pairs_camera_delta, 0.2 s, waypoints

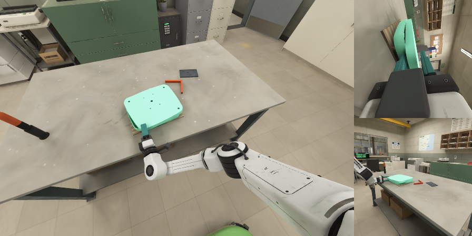R -174 56 649, -35 -78 52, 0 -56 -83, 39. Base. Head -20 56. Camera 1385, 0 -56 -83

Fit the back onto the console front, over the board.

position x=+6 y=+13 z=-9 | base forward=+0 left=+0 turn_left=+0.0 | head pan=+0.6 tilt=+0.1
